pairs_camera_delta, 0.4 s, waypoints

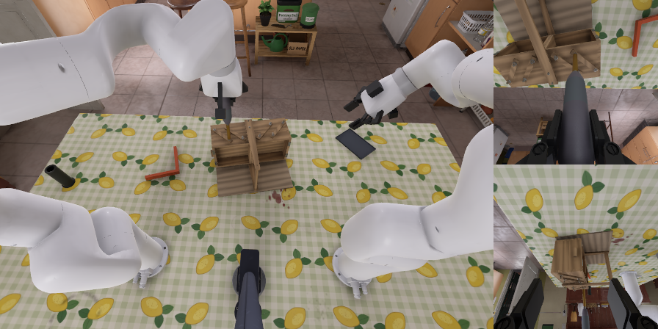R 353 -163 759, -57 44 69, -3 83 -55, 75. L -63 -194 662, -1 24 97, -100 -2 0, 31. Camera 796, 0 -55 -83

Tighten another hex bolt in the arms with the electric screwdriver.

L: position x=-1 y=+5 z=+5 rotation rx=-0.3 ry=+0.0 rz=+0.0 grip=-30
